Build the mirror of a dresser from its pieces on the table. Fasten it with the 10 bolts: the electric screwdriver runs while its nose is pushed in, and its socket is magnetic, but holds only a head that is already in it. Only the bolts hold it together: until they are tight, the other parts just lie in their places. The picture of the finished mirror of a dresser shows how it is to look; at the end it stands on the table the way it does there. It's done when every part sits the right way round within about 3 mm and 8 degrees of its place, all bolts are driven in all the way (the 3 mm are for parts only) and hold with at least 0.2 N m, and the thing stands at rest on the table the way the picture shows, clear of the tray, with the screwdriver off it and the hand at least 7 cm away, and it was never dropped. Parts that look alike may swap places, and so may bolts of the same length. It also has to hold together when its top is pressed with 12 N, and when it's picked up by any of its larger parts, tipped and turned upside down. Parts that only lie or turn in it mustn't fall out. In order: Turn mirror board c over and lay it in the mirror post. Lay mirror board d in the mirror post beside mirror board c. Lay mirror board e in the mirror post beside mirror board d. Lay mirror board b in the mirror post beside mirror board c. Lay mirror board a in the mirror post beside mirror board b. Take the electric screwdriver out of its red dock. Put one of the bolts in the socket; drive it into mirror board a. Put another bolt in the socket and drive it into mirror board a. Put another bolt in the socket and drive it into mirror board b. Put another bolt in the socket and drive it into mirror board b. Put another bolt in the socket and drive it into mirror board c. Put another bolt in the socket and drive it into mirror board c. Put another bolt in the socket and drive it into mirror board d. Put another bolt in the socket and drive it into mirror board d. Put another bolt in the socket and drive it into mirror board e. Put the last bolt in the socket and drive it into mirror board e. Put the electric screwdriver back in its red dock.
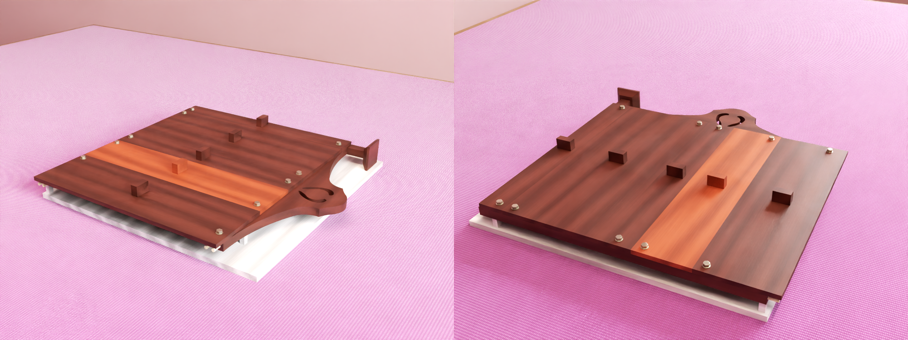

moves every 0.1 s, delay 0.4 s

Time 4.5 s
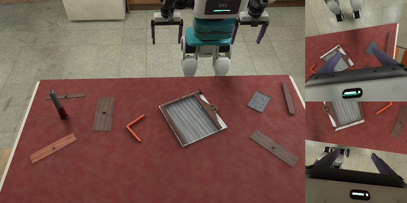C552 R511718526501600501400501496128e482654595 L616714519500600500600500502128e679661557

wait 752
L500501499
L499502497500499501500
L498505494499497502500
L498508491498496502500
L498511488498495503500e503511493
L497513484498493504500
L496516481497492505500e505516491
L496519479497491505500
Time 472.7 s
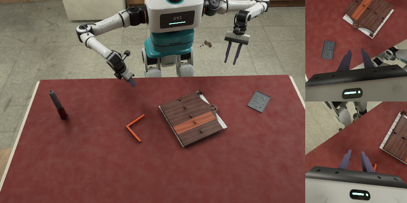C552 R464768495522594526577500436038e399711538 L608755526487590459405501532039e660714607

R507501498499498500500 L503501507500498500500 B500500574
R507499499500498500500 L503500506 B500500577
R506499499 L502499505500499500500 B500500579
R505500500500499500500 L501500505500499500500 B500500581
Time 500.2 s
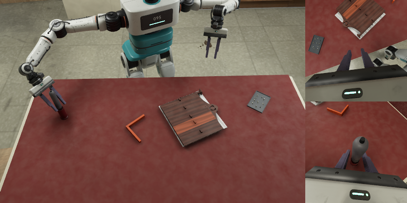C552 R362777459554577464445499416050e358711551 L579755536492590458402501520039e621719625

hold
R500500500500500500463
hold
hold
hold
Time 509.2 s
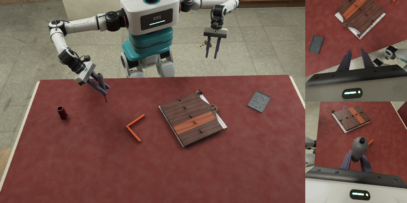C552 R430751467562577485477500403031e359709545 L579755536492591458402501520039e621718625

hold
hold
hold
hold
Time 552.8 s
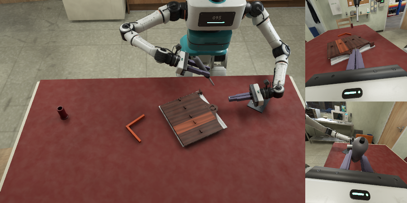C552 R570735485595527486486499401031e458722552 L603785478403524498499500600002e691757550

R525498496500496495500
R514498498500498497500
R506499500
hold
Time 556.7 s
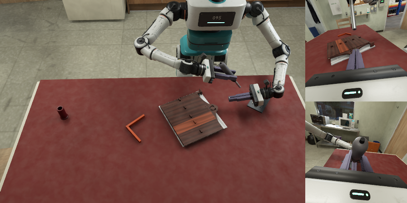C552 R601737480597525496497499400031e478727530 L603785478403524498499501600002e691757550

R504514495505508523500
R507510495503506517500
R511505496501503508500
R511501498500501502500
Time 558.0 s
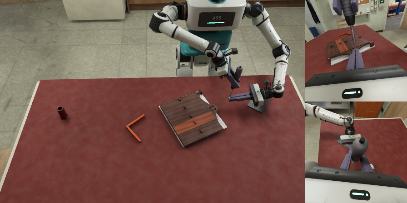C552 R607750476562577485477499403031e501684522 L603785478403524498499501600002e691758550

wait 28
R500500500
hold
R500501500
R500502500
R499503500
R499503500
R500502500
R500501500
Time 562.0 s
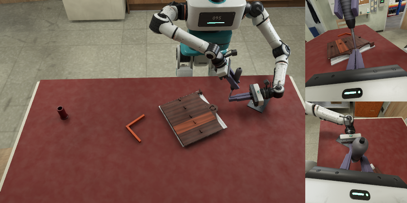C552 R607752476562577485477499403031e501685522 L603785478403524498499501600002e691758550

R500500501
R499501501
hold
hold
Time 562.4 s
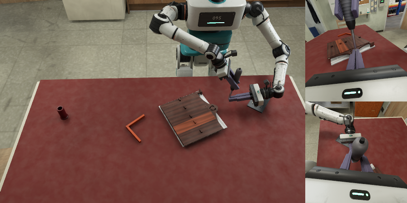C552 R608753476562577485477499403031e502685521 L603785478403524498499501600002e691758550

R500499500
hold
hold
hold
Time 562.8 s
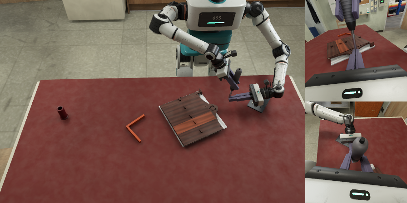C552 R607754476562577485477499403031e501685521 L603785478403524499499501600002e691758550

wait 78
L500500500500500500515
L500500500500500500507
hold
hold
hold
L500500500500500500496
R498498500 L501500500
R492498500 L507498501
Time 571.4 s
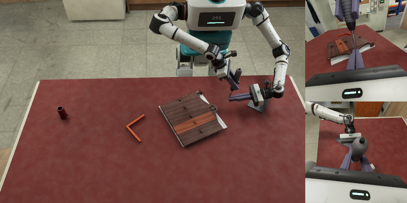C552 R607754476562577485477499403031e501685521 L603785478403524498499500600004e691758550

R483498500 L514497500500499497496
R472499500500498500500 L518499500500497489500
R462499500500497500500 L520500499501495482500
R455501500500496500500 L523501498502494477500
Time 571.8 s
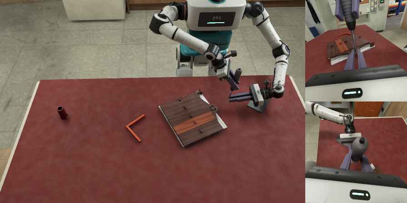C552 R607754476562577485477499403031e501685521 L604785478403524499499500600013e691758550

R451502500500496500500 L525502499502493474500
R450501499501496500500 L525502499503493473500
R450501499501496500500 L526501500504493473500
R449501498500496500500 L528501500505492473500
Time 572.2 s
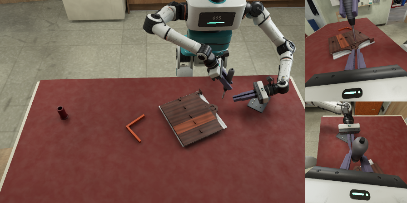C552 R596753476563577486479499402031e491688525 L611784478408539494494500600008e698752552

R450501499500496500500 L529501500505490474500
R450502499500496500500 L530501500506488476500
R450502498500495501500 L531501500508485477500
R450502498501495501500 L532502501508482479500
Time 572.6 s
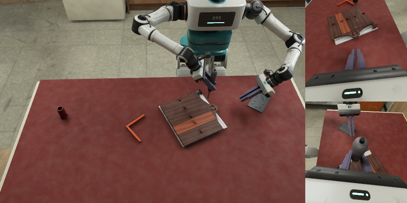C552 R574754475564576490485500401031e476694533 L622785478432572488484500599008e705738551

R451502498500496500500 L532503502508480482500
R451502498500496500500 L531504503509479485500
R450501498500496501500 L531505503510478486500
R450501498500496501500 L529508503510479487500
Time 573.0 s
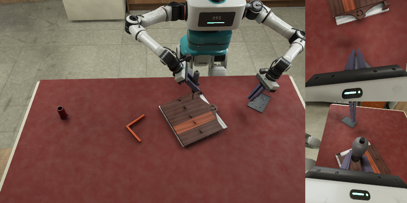C552 R551755475564576494492499400031e466700541 L636785478465593487465500594008e704730546

R453504498500496500500 L525512503509481490500
R462509498500497500500 L516520503506488494500
R474514498500498501500 L508525501503495497500
R487515498 L503521501501498499500
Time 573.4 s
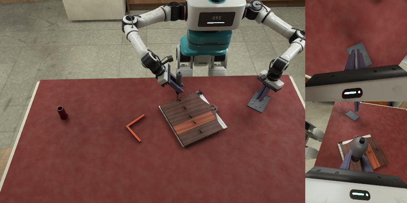C552 R529756474565576499499499400031e461703546 L649787479492600494437500578008e701727541

R497513499 L500514500
R500507500 L500507500
L500502500
R500499500
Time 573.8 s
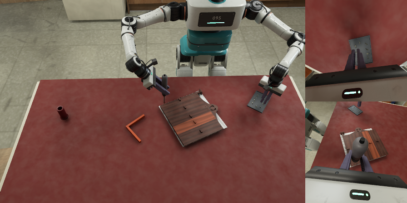C552 R513759473565576501503499400031e460706547 L657793480503600503424500565008e698729539

hold
hold
R500499500
hold
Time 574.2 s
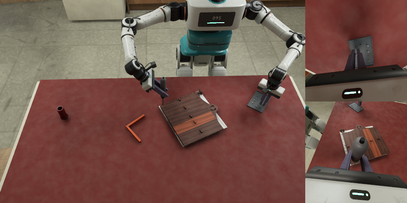C552 R511764472564576502504499400031e460707547 L657799480503600504423500564008e698730539

hold
hold
hold
hold
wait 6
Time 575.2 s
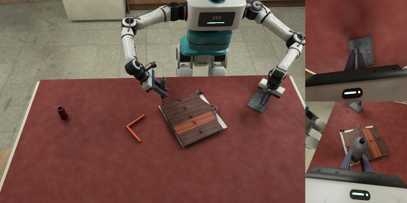C552 R511764472564576502504499400031e460707547 L657799480503600503423500564008e698730539

hold
hold
hold
hold
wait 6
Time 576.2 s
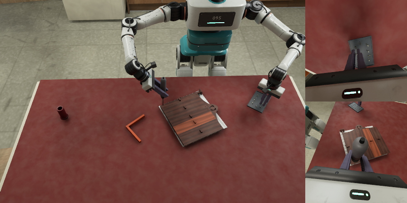C552 R511764472564576502504499400031e460707547 L657799480503600503423500564008e698730539

hold
hold
hold
hold
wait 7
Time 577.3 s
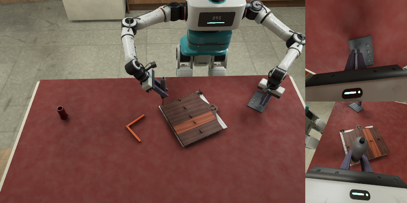C552 R511764472564576502504499400031e460707547 L657799480503600503423500564008e698730539

hold
hold
hold
hold
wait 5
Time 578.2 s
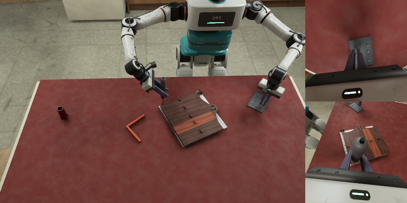C552 R511764472564576502504499400031e460707547 L657799480503600503423500564008e698730539

hold
hold
hold
hold
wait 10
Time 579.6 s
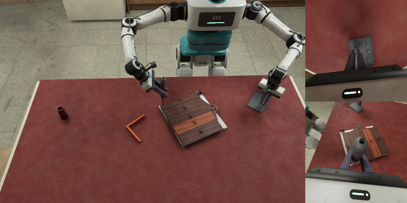C552 R511764472564576502504499400031e460707547 L657799480503600503423500564008e698730539

hold
hold
hold
hold
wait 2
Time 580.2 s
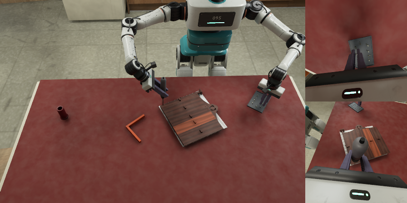C552 R511764472564576502504499400031e460707547 L657799480503600503423500564008e698730539

hold
hold
hold
hold
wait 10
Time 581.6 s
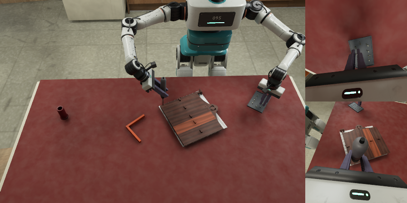C552 R511764472564576502504499400031e460707547 L657799480503600503423500564008e698730539

hold
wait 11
R500500500 L500502500
R500502500 L500506501500498500500
R500504500 L500509501500497500500
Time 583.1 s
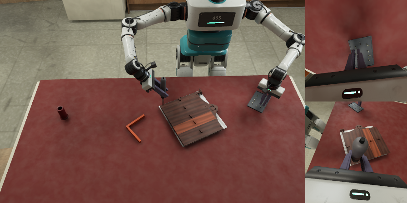C552 R511764472564576502504499400031e460707547 L657799480503600503423500564008e698730539

R500505500 L500510501
R500504500e501498499 L500509501
R499503500 L500506500e500499499
R500501500 L500503500
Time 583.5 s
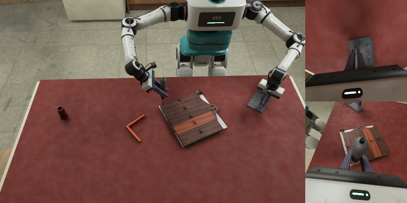C552 R511764472564576502504499400031e460707547 L657800480503600503422500562008e698731539

R500501500
L501501501500500500497
R500500500
R500500500
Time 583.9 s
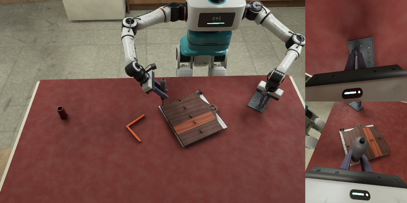C552 R511766472564576502503499400031e460707547 L657804480503600504421500562008e698732539

R500501500 L500501500500500500497
R500501500 L500501500
R500502500
R500502500 L500501500501500500506
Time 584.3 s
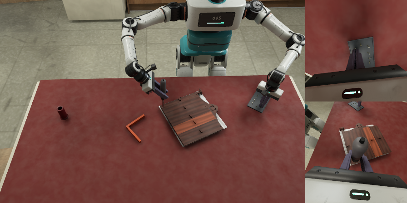C552 R511767472564576502504499400031e461707547 L657804481503600503421500562002e698731539

R500501500
hold
hold
hold
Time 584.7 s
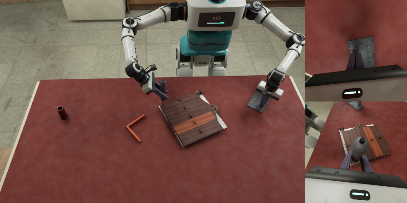C552 R511768472564577502504499400031e461707546 L657804480503600503421500562002e698731539

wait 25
R500501500 L500498500
R500504500 L500492500
R499505500 L500483500
R499508500 L499476499499500500500
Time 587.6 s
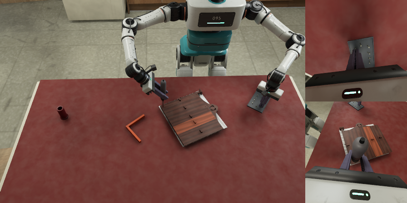C552 R511769472564576502504499400031e461708546 L657804481503600504421500562002e698731539

R500508500 L492475498497506502500
L481479497494514506500
R500506501 L472487496491519510500
L468493496490521512500
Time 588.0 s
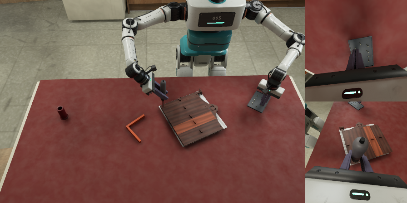C552 R511769472564577502504499400031e461708546 L657800481503600504421500562002e698730539

L466495498491522514500
R500506500 L465495498491522515500
L466496498492521517500
L466496498492519520500
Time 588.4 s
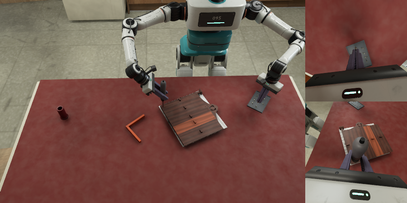C552 R511770472564577502503499400031e461708546 L648791479492599493437501577002e701727541

L467496498493515523500
R500506500 L468497499494512525500
L469497499494510526500
R500506500 L471497500495509527500
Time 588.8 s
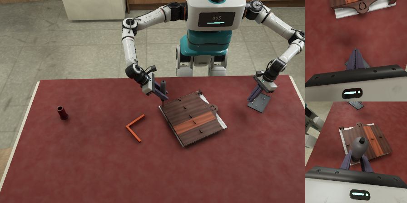C552 R511770472564576502503499400031e461708546 L633789479465593487466500594002e703730544

L472497500496508527500
L472497499497507527500
R500506500 L474496500497507525500
L478496501498506522500
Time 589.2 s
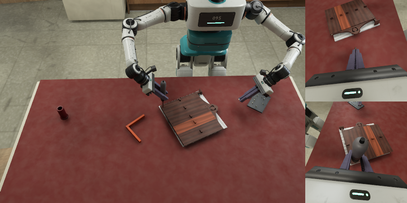C552 R511770472564577502503499400031e461708546 L619787478431572488483500599002e704738549

L484497501499504517500
R500506500 L489498501500503512500
L494499500500502506500
L497500500500501502500
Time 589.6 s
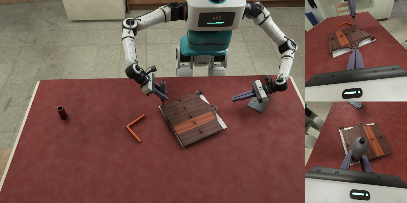C552 R511770472564577502503499400031e461708546 L608786478408539495494500600002e698751551

R500506500
hold
hold
hold
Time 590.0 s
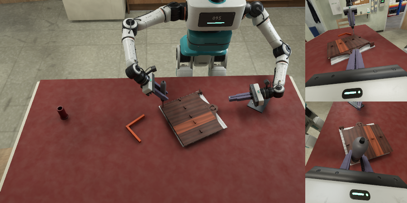C552 R511770472564577502503499400031e461708546 L604785479403524498498500600002e691757550

hold
hold
hold
hold
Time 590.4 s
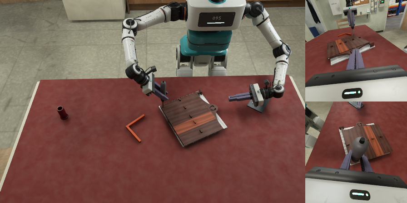C552 R511771472564577502503499400031e461709546 L603785479403524498498500600002e691757550

hold
hold
hold
hold
